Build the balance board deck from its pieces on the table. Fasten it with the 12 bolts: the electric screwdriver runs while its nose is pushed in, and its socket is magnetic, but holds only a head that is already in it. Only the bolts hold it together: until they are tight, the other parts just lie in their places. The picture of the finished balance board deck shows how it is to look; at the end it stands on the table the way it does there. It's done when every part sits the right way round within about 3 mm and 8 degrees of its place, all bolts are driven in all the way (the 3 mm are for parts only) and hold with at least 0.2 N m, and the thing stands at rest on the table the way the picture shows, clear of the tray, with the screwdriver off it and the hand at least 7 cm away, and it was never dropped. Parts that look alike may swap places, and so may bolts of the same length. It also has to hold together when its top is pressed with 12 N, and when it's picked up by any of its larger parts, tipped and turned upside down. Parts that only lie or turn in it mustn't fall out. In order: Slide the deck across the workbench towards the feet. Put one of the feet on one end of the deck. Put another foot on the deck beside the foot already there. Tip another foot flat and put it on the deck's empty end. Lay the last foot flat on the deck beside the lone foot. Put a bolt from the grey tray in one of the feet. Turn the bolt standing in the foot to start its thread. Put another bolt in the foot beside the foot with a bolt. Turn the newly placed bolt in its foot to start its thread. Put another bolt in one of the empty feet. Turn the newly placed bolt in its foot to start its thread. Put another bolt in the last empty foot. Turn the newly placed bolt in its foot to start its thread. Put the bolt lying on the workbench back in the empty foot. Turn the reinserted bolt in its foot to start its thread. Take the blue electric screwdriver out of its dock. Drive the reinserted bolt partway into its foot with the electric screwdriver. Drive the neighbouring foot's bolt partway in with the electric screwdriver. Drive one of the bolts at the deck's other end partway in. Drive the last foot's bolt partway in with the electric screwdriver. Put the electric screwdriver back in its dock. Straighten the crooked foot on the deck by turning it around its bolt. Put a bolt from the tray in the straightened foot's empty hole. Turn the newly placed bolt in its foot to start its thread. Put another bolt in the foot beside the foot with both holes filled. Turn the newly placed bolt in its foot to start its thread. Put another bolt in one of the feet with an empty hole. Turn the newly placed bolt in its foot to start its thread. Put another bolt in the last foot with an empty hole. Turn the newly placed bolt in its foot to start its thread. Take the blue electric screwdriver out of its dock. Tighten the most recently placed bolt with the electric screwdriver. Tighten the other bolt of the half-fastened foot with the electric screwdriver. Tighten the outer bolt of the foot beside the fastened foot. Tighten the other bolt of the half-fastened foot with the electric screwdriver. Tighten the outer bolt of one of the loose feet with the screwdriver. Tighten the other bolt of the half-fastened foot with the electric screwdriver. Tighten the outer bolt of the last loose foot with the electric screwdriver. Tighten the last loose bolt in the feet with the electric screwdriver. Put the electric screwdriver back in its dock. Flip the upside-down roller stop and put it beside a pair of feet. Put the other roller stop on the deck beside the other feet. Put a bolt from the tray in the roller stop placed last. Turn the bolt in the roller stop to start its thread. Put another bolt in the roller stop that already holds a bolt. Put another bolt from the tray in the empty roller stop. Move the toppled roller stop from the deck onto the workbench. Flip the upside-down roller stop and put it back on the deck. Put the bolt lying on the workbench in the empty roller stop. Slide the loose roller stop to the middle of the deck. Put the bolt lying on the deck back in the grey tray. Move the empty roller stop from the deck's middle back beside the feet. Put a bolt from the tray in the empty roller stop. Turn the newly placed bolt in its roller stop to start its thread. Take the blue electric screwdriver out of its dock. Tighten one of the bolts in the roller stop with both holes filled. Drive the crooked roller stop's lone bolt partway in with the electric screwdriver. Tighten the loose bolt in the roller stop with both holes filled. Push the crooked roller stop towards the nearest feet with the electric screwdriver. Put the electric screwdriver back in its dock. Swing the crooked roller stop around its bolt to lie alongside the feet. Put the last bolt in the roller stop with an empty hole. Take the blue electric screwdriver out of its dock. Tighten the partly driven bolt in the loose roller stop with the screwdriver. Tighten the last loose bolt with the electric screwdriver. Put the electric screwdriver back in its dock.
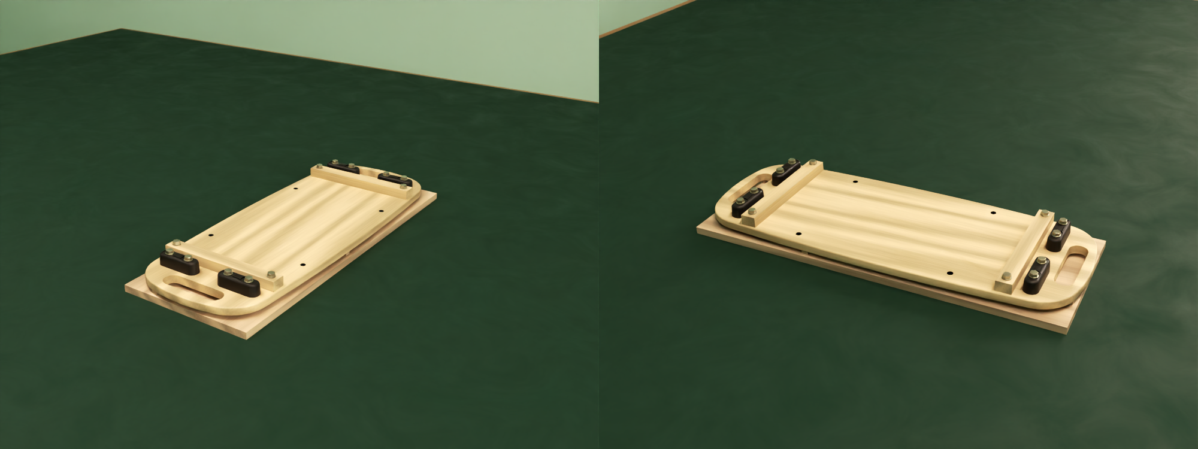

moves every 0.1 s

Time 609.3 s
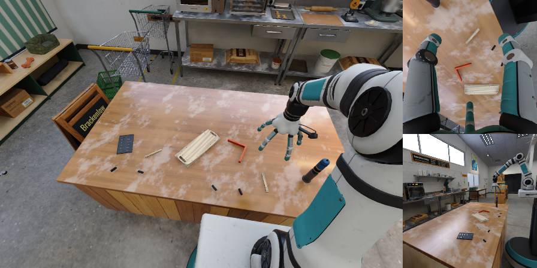C551 R583651365500600500401500515158t500410647i585472647m553573647r447573647l415472647e559532283

R501499499
hold
hold
hold
R500499498
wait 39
B500503500
B500509500
B500516500
B500523500
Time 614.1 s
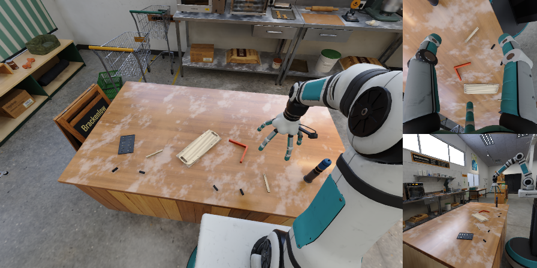C551 R582652365500600500401500515158t500410647i585472647m553573647r447573647l415472647e558533283

B500530501
B500537501
B500543500
B500548500
B500552501
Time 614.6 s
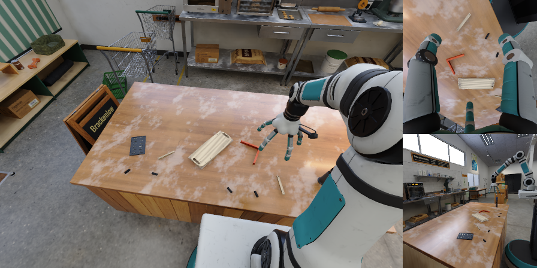C551 R582652365500600500401500515158t500410647i585472647m553573647r447573647l415472647e558533283

B500556501
B500560501
B500563501
B500566501
B500567501
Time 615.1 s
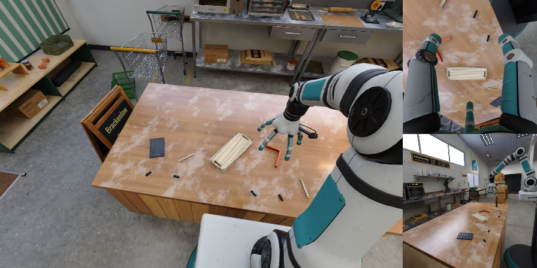C551 R582652365500600500401500515158t500410647i585472647m553573647r447573647l415472647e559532283

B500568501
B500568501
B500567500
B501565500
B501563501
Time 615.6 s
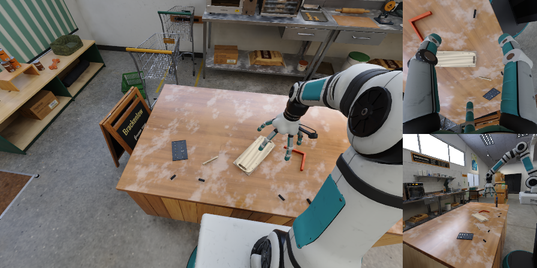C551 R583651365500600500401500515158t500410647i585472647m553573647r447573647l415472647e559532283

B500561501
B500557501
B500552501
B500547501
B500542500
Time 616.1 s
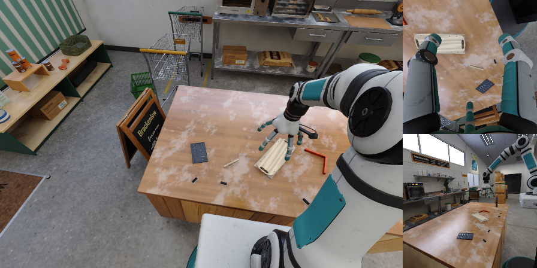C551 R583651364500600500401500515158t500410647i585472647m553573647r447573647l415472647e560532283

B500537500
B500530500
B500523500
B500516500
B500510500
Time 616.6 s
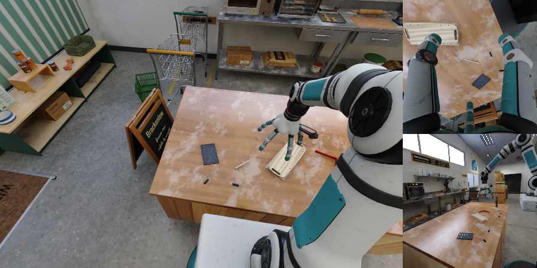C551 R583651364500600500401500515158t500410647i585472647m553573647r447573647l415472647e560532283

hold
hold
hold
hold
hold
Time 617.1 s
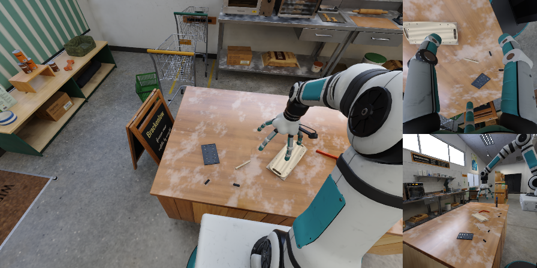C551 R582652365500600500401500515158t500410647i585472647m553573647r447573647l415472647e559532283

hold
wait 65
Ri503499499l497499499
Ri512496494l488496494
Ri519494489l481494489
Ri516495491l484495491
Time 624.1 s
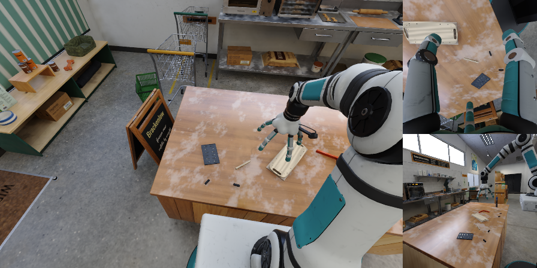C551 R583651365500600500401500515158t500410647i592470644m553573647r447573647l408470644e559532283

Ri513496491l487496491
Ri511496491l489496491
Ri505498495l495498495
Ri508498493l492498493
Ri506498494l494498494
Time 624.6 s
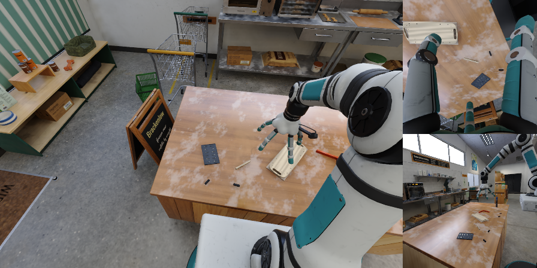C551 R583651365500600500401500515158t500410647i609464632m553573647r447573647l391464632e559532283

R501500499t500501500i505499496l495499496
R509512500500505500500t500504500m498497500r502497500
R522530502500511500500t500507500m495494500r505494500
R530542502500515500500t500510500m494492500r506492500
R531545502501516500500t500510500m494491500r506491500
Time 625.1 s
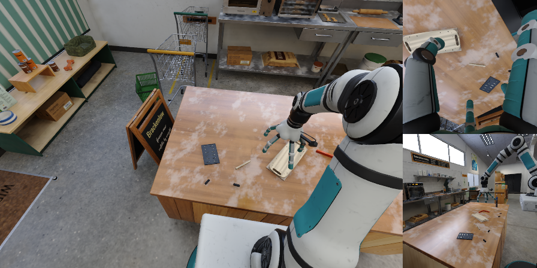C551 R592665366500600500405500531146t500419647i613464629m547565647r453565647l387464629e564536291

R531545501501516500500t500509500m494491500r506491500
R532545500501515500500t500506500m494491500r506491500
R531544501500515499500t500505500m493491500r507491500
R530543502500516499500t500505500m493491500r507491500
R529541502501513499500t500507500m493491500r507491500
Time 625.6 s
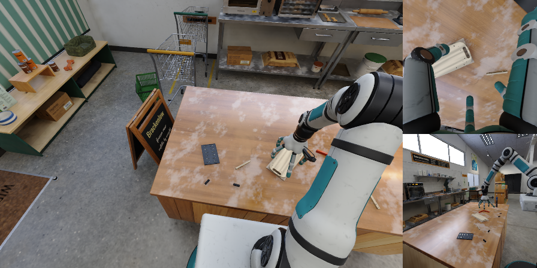C551 R608690367500600499418500557117t500430647i613464629m538552647r462552647l387464629e576549306

R529538501501509499500t500507500m493491500r507491500
R524533500501505500500t500508500m493491500r507491500
R518528500t500508500m493491500r507491500
R513519500t500509500m493490500r507490500
R508511500500500499500t500509499m493490496r507490496
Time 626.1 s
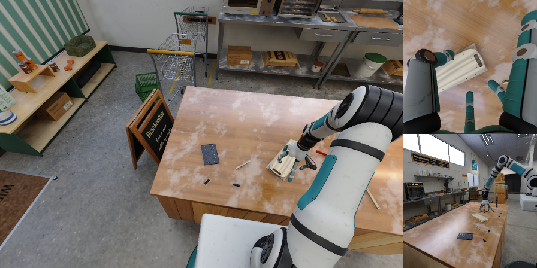C551 R619705368499600500422499562086t500442647i613464629m528539647r472539647l387464629e586561314

R504505499t500509500m493490492r507490492
Rt500509500m493491489r507491489
Rt500510500m494491489r506492489
Rt500511496m494492493r506492493
Rt500511491m494491496r506491496
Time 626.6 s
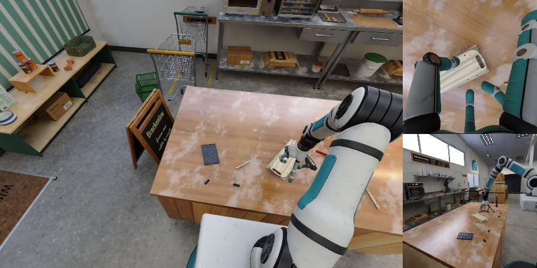C551 R619706368500600500422500562052t500458645i613464629m518524633r482525633l387464629e587562315

Rt500511488m494492499r506492499
R500503499t500511490m497495500r503495500
R500510499t500511494m498497500r502497500e500512500
R500519500t500509498e499521500
R500524499t500507499e499526499
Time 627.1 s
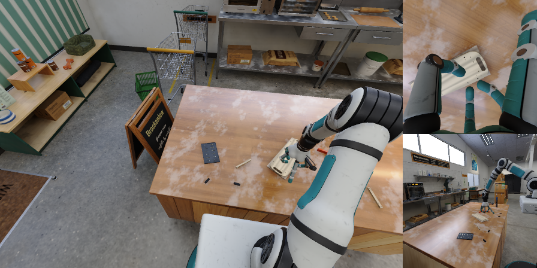C551 R619707368500600500422500562032t500473633i613464629m513518633r487518633l387464629e587563315

R500525499t500503500e499527499
R500524499e499526499
R500520499t500502500e499523498
R499512499
R499504499
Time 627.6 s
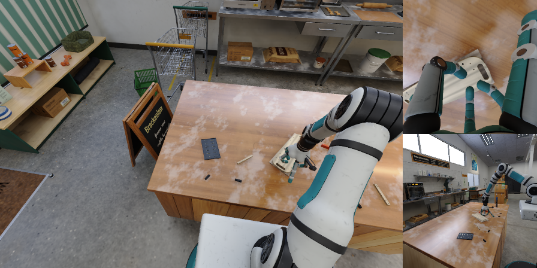C551 R619707368500600500422500562028t500478633i613464629m513518633r487518633l387464629e587563315

hold
hold
hold
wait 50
R499499500t500498500m501501500r499501500
R493500502501500501500t500495500m503504500r497504500
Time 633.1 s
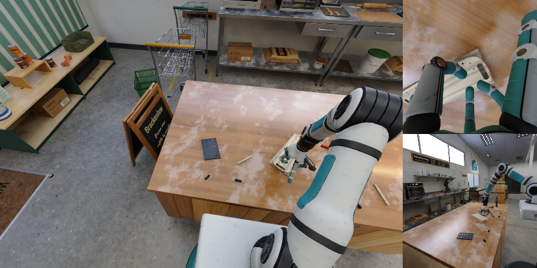C551 R619708368500600500422500562028t500478633i613464629m513518633r487518633l387464629e587564315

R486500504502499503500t500492500m505507500r495507500
R483500505503498503500t500490502m506509502r494509502
R482500505503498503500t500489507m507510507r493510507
R482501505503498503500t500488510m507510510r493510510
R482501504503498504500t500489511m507510511r493509511
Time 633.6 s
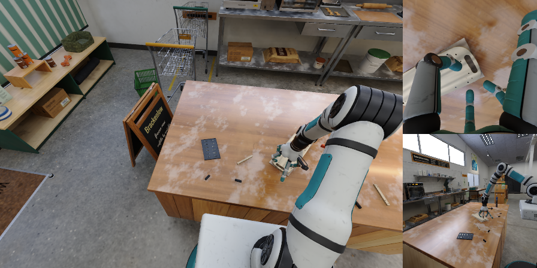C551 R609709371494600505420492560062t500461641i613464629m523531641r477532641l387464629e585563316

R483500504503499504500t500489508m507509508r493509508
R484499505503499503500t500489504m506509504r494509504
R484499505503498503500t500489501m506509501r494509501
R484500503502498503500t500489499m507509500r493509500
R490500501501499502500t500491499m506508500r494508500
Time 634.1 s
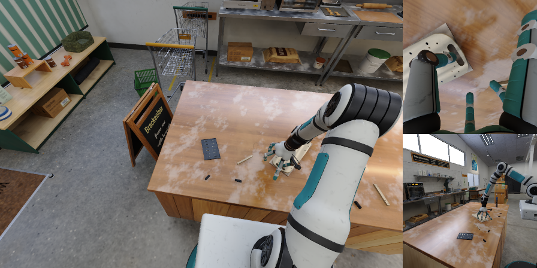C551 R601709374488599509419485557094t500444646i613464629m532545646r468545646l387464629e582562317

Rt500494500
R500502499501500501500
R501506499
R501508499
R500508499
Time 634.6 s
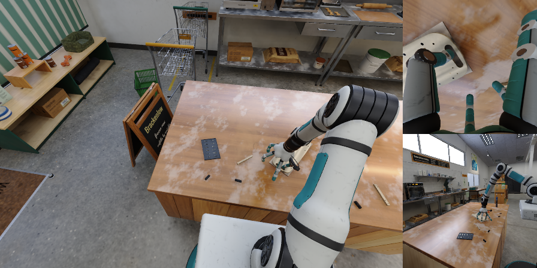C551 R600712374487599510419484557103t500440647i613464629m535548646r465548646l387464629e583564318

R499508499
R500507499
R500504499
hold
hold
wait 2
